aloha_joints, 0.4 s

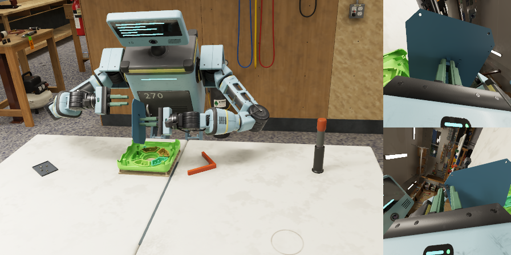R joints 80 52 -42 119 -43 42 5, 447 -78 327, 0 100 1, 50 1 -87, 16. L joints 80 41 -60 116 126 -29 1, 441 -18 228, 0 -100 -3, -51 -2 86, 8. Torso joints 366. Base. Camera 1838 442 868, -89 -16 -42, -15 99 -7
[1.393, 0.714, -1.048, 2.031, 2.190, -0.514, 0.010, 0.07, 1.402, 0.904, -0.740, 2.073, -0.743, 0.737, 0.095, 0.14, 0.366, 0.000, 0.000, 0.000]

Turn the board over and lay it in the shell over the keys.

[1.592, 0.809, -1.198, 2.099, 1.981, -0.577, 0.135, 0.00, 1.279, 1.049, -0.554, 2.000, -0.549, 0.934, -0.036, 0.14, 0.367, 0.000, 0.000, 0.000]
